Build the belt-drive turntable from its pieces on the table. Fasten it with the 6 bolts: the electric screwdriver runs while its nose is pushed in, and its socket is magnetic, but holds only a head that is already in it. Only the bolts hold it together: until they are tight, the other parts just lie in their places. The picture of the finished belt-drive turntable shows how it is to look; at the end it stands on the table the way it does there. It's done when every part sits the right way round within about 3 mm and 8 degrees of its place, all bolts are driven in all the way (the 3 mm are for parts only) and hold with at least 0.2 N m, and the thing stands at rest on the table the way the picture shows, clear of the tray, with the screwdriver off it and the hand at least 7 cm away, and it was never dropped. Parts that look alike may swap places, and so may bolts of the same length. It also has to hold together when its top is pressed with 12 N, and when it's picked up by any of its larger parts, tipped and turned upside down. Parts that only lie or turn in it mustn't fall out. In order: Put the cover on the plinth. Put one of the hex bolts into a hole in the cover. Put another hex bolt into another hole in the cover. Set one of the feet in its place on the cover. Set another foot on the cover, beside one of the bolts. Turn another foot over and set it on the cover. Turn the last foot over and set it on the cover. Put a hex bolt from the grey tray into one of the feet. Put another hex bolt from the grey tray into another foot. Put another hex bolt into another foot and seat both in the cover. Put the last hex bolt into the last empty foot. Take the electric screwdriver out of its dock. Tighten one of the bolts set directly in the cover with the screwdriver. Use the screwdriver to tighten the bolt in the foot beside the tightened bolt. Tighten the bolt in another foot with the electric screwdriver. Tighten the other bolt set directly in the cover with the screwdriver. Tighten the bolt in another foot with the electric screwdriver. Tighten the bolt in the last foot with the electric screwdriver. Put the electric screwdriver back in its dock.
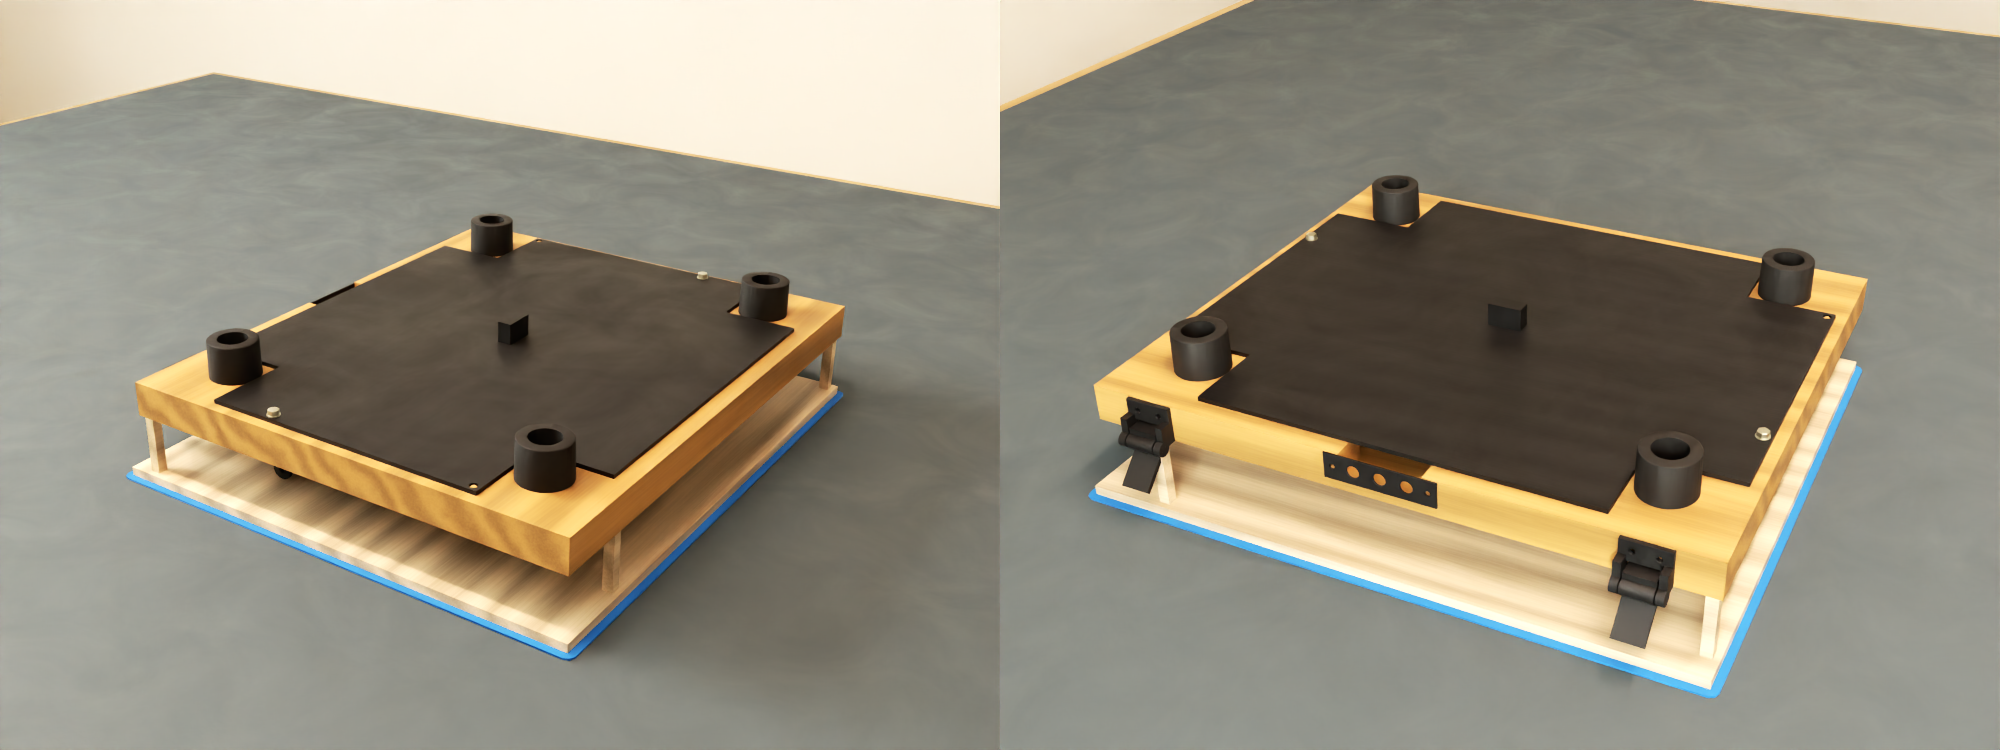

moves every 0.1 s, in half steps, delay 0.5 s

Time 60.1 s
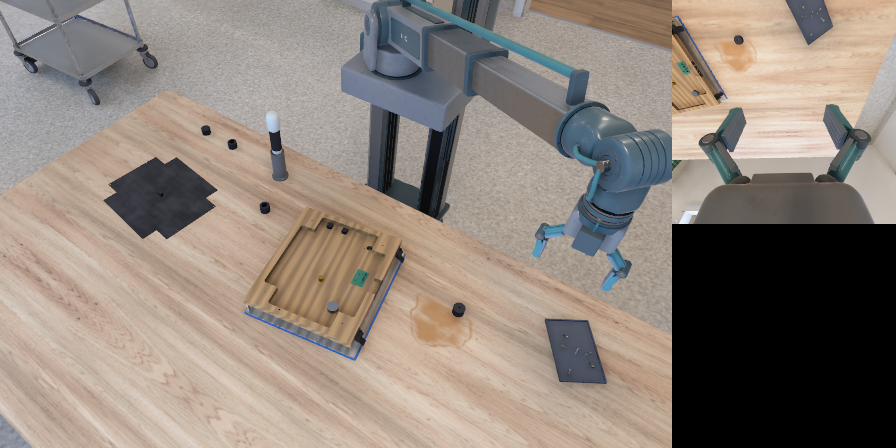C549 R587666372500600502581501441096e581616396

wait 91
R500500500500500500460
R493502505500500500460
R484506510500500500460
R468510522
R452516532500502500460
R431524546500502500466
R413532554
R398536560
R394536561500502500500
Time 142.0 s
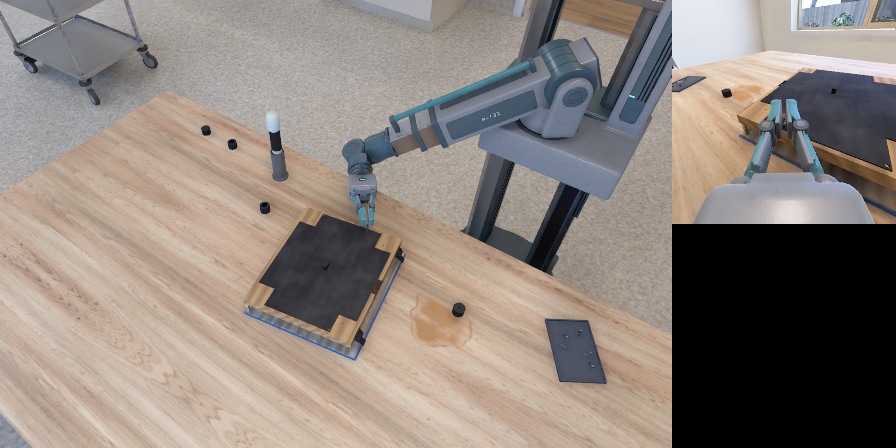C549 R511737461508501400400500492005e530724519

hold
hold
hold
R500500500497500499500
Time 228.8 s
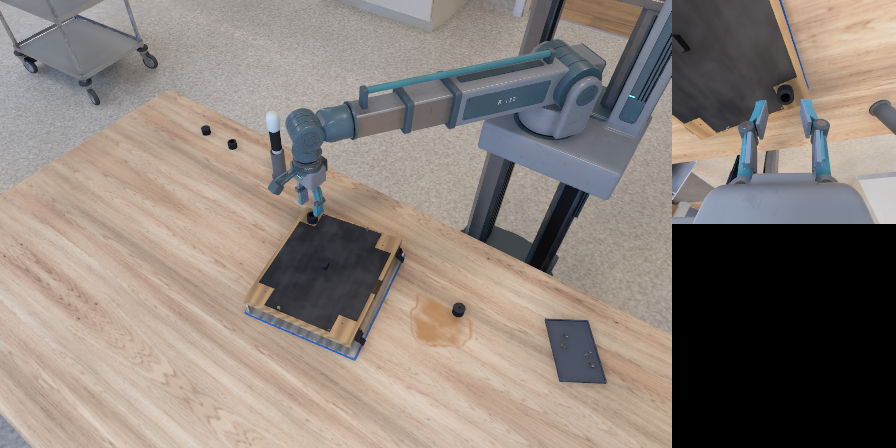C549 R478728468500600499430500572042e501672475

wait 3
B500497500
B500488500
B500475500
B500462500
B500451499
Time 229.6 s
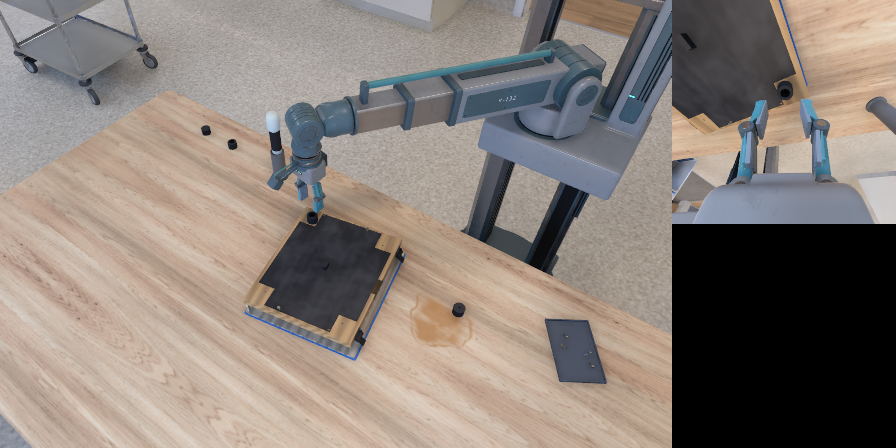C549 R478726468500600499430500572042e501669475

B500444499
B500440500
B500438500
B501440499
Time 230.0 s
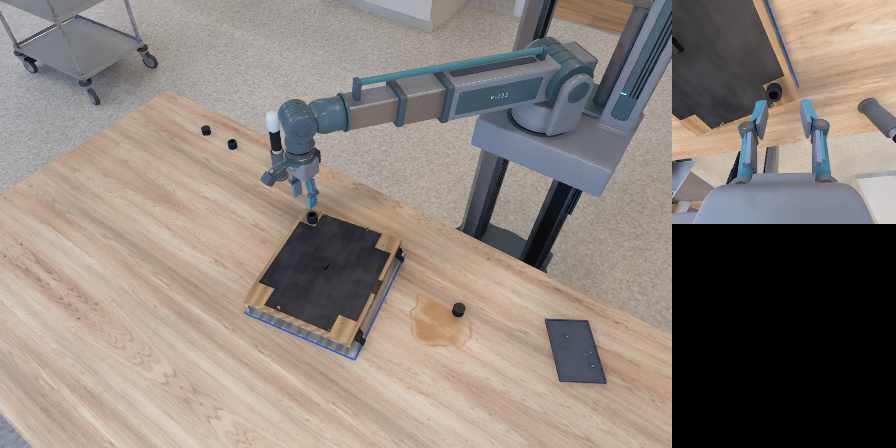C549 R472725472500600500430500572042e497669478

B501444499
B500452500
B500461500
B500473500
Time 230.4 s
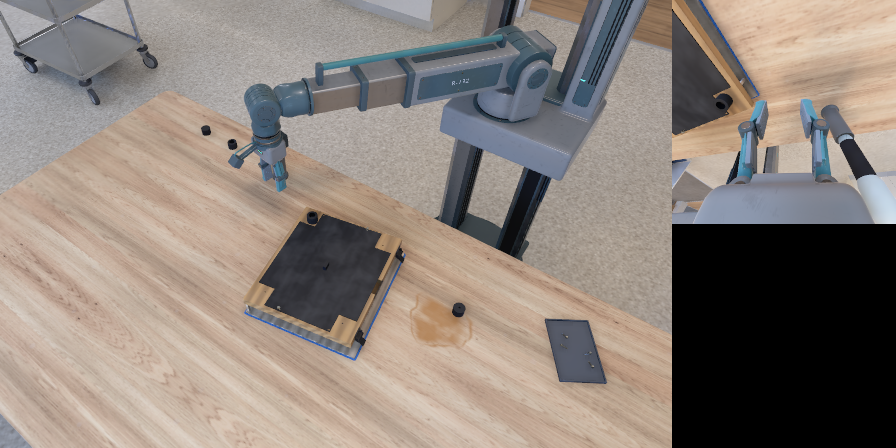C549 R451726488500600499430500572042e478669493

B500486500
hold
hold
hold
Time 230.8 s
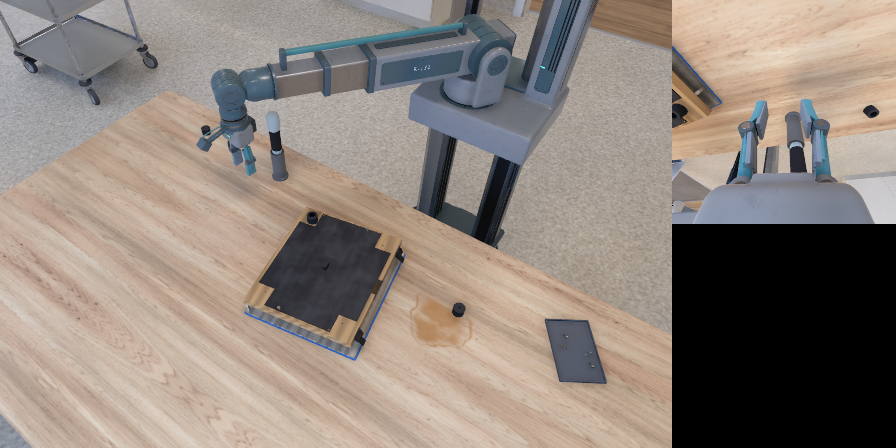C549 R432726502500600499431501572042e457669507

hold
hold
hold
hold
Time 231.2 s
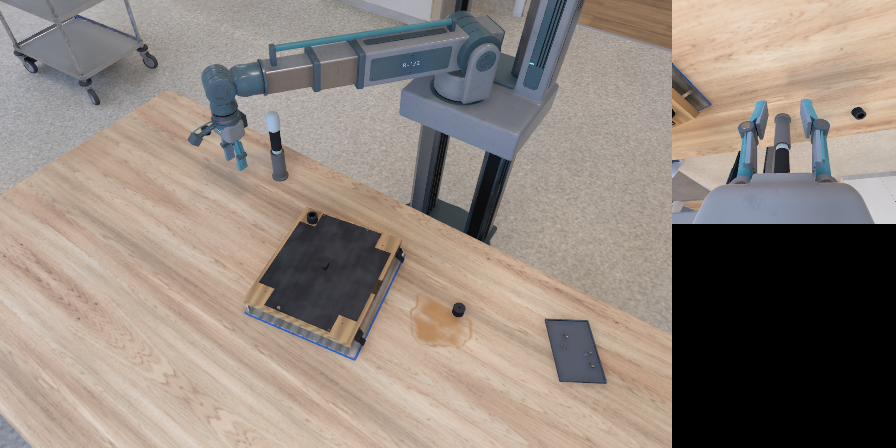C549 R428726505500600499431500572042e451669512

hold
hold
hold
hold
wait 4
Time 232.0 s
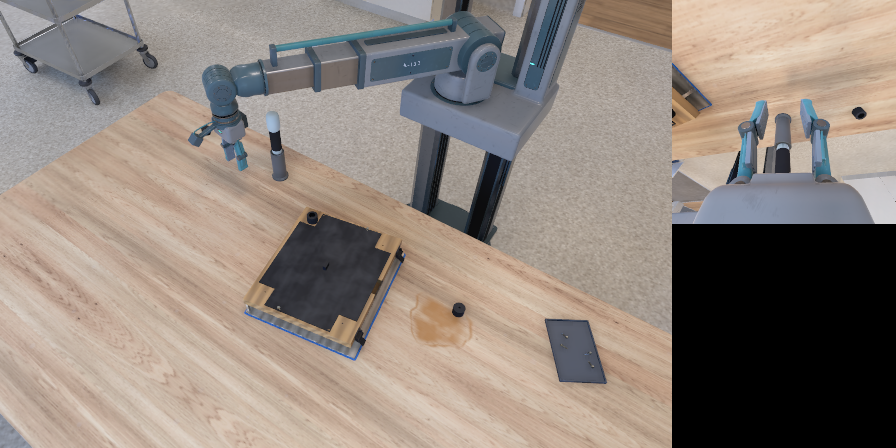C549 R428726505500600499431500572042e451669512

R498502505
R493506522501504497500
R487512545503510497500
R479520576504516494500
R471528598506518494500
R467532610507520491500
R466534612507522491500
R461536614507524491500
R459536617507524491500
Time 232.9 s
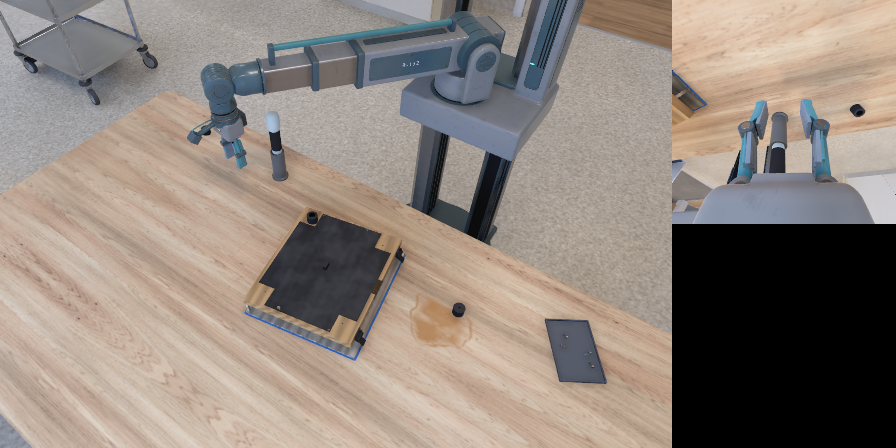C549 R426727509501600500433500574042e450670514

R463534615507522489500
R469530607505520492500
R473524591504516492500
R477522572504514494500
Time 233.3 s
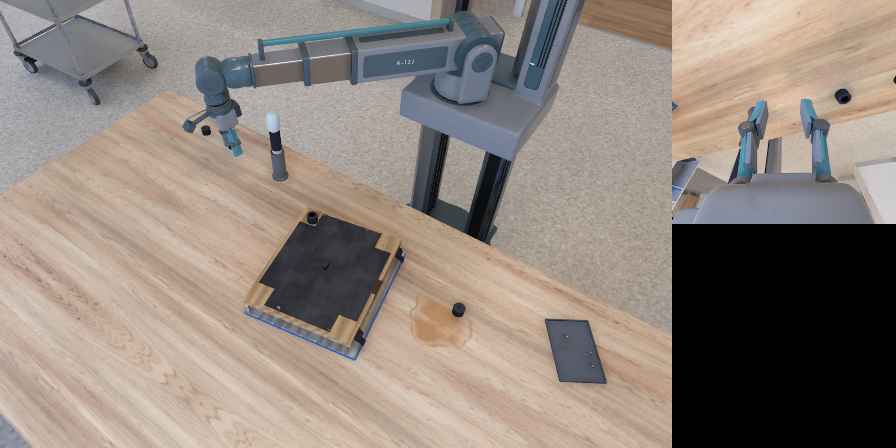C549 R421732528506600503443501582042e442675528

R484516549
R491512529503506497500
R497504514
hold
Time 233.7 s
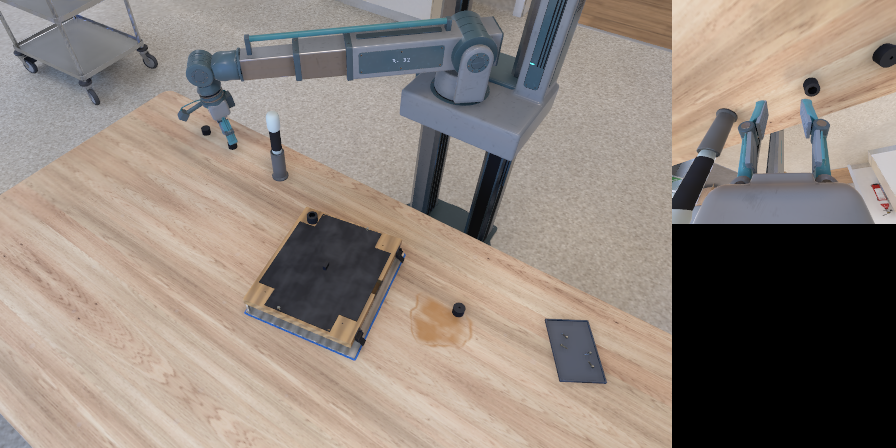C549 R415738547513599505454501589042e432680543

hold
hold
hold
hold
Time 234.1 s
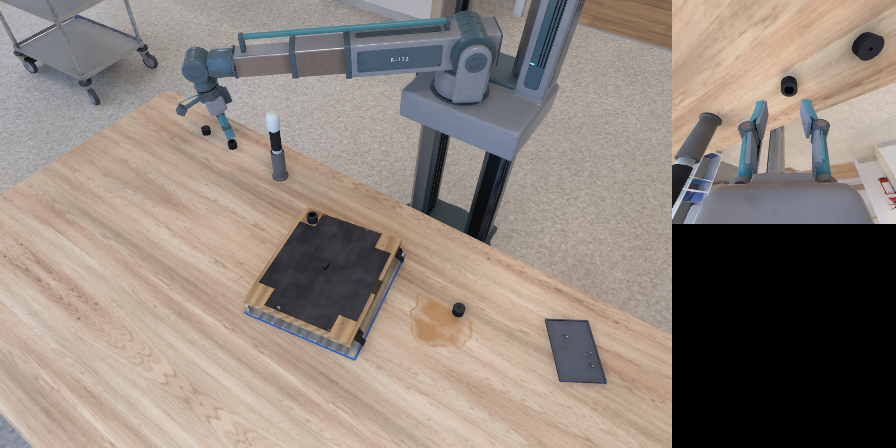C549 R412741556516599506459501591042e427683551

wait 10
R501508502498500505500
R502526506495500515500
R503544509489500523500
R505558509490500525500
R504562505490500520500
R503556501494500513500
